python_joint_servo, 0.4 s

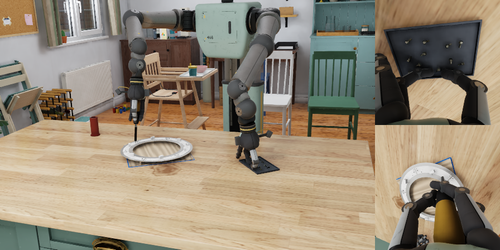R joints 97 20 -119 77 -54 3 -60, 668 -121 134, 23 7 -97, -84 -49 -23, 22, tips 0 -7 144, 23 -5 141, 0 33 146, -23 -7 140. L joints 79 23 -131 31 -60 29 -25, 630 426 3, -9 6 -99, 70 72 -1, 12, tips 0 16 128, 23 -100 132, 0 -14 130, -23 -100 131. Torso joints 763. Base. Camera 1987 1095 622, -78 -56 -28, -57 82 -4
right.servo_j([1.701, 0.347, -2.085, 1.347, -0.948, 0.054, -1.055])
right.gripper.move(0.022)
right.move_thumb(0.000, -0.007, 0.144)
right.move_index(0.023, -0.005, 0.141)
right.move_middle(0.000, 0.033, 0.146)
right.move_ring(-0.023, -0.007, 0.140)
left.servo_j([1.375, 0.406, -2.288, 0.542, -1.039, 0.502, -0.438])
left.gripper.move(0.012)
left.move_thumb(0.000, 0.016, 0.128)
left.move_index(0.023, -0.100, 0.132)
left.move_middle(0.000, -0.014, 0.130)
left.move_ring(-0.023, -0.100, 0.131)
torso.move(0.763)
base.move(0.000, 0.000, 0.000)

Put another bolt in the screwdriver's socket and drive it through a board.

right.servo_j([1.696, 0.345, -2.086, 1.342, -0.946, 0.053, -1.057])
right.gripper.move(0.007)
right.move_thumb(0.000, 0.014, 0.132)
right.move_index(0.023, -0.007, 0.140)
right.move_middle(0.000, 0.006, 0.138)
right.move_ring(-0.023, -0.007, 0.141)
left.servo_j([1.370, 0.404, -2.289, 0.538, -1.035, 0.504, -0.438])
left.gripper.move(0.002)
left.move_thumb(0.000, 0.011, 0.129)
left.move_index(0.023, -0.103, 0.129)
left.move_middle(0.000, -0.008, 0.131)
left.move_ring(-0.023, -0.103, 0.130)
